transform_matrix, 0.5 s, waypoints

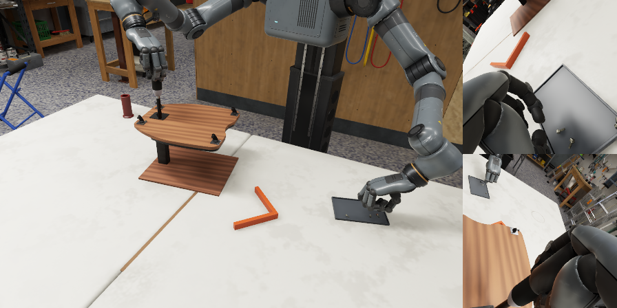R 647 -132 1085, 5 9 -99, 18 98 10, 14, tips 6 32 121, 25 65 124, 6 60 123, -14 43 57. L 417 501 798, 9 3 -100, -49 87 -2, 0, tips 18 -34 107, 25 -58 108, 6 -44 75, -13 -40 67. Base. Camera 1198 638 1406, -64 -55 -54, -66 75 2
right matrix: -0.982 0.183 0.049 0.647 0.186 0.978 0.089 -0.132 -0.032 0.097 -0.995 1.085; gripper: 0.014; thumb: 0.006 0.032 0.121; index: 0.025 0.065 0.124; middle: 0.006 0.060 0.123; ring: -0.014 0.043 0.057
left matrix: -0.868 -0.489 0.089 0.417 -0.488 0.872 0.028 0.501 -0.091 -0.019 -0.996 0.798; gripper: 0.000; thumb: 0.018 -0.034 0.107; index: 0.025 -0.058 0.108; middle: 0.006 -0.044 0.075; ring: -0.013 -0.040 0.067
base: 0.000 0.000 0.000

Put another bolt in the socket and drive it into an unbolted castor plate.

right matrix: -0.982 0.185 0.025 0.646 0.187 0.979 0.087 -0.133 -0.008 0.090 -0.996 1.119; gripper: 0.000; thumb: 0.020 0.063 0.108; index: 0.024 0.049 0.118; middle: 0.006 0.047 0.116; ring: -0.013 0.042 0.057
left matrix: -0.868 -0.488 0.086 0.409 -0.488 0.872 0.029 0.495 -0.089 -0.017 -0.996 0.769
